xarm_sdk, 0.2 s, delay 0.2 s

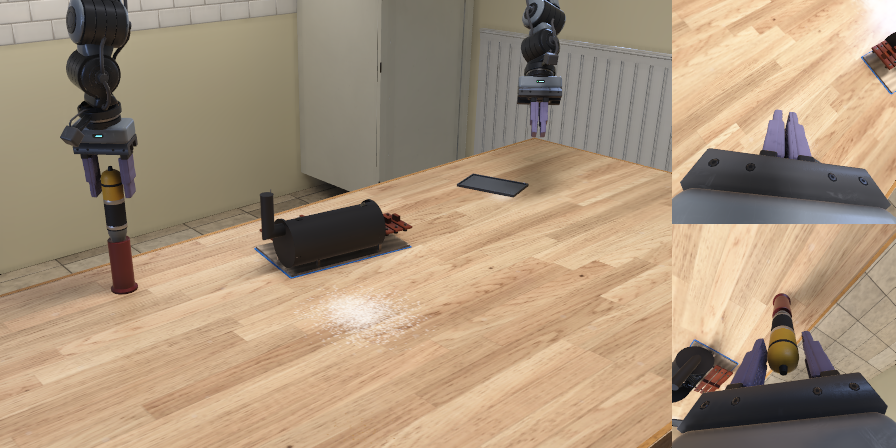R 197 -664 192, -8 7 -99, -70 -71 0, 49. L 409 250 173, 42 -48 -77, -76 -65 -1, 8. Base. Camera 1435 -1183 647, -71 59 -38, 64 77 -1
right.set_servo_cartesian([196.6, -664.3, 192.1, 179.9, 6.2, -44.8])
right.set_gripper_position(446)
left.set_servo_cartesian([408.7, 249.7, 173.2, -179.1, -39.2, -50.4])
left.set_gripper_position(68)
base.move(0.0, 0.0, 0.0)

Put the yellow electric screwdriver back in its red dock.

right.set_servo_cartesian([197.4, -664.3, 191.6, 179.8, 6.3, -44.8])
right.set_gripper_position(564)
left.set_servo_cartesian([408.7, 249.7, 173.3, -179.1, -39.2, -50.4])
left.set_gripper_position(79)
base.move(0.0, 0.1, 0.0)
